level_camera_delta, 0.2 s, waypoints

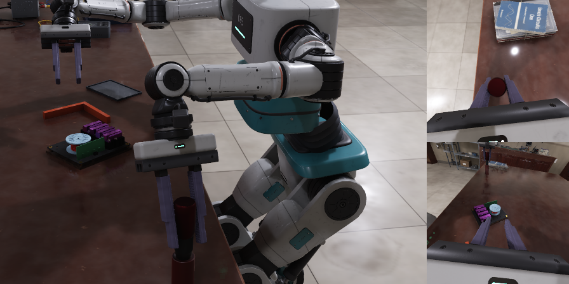R -350 618 1700, 17 53 -83, -98 0 -21, 40. L -21 626 975, 16 90 -40, -93 -1 -38, 37. Base. Camera 758, 2 42 91, 100 -4 0

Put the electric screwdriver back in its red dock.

R500500500500500500500 L500501501501500500533
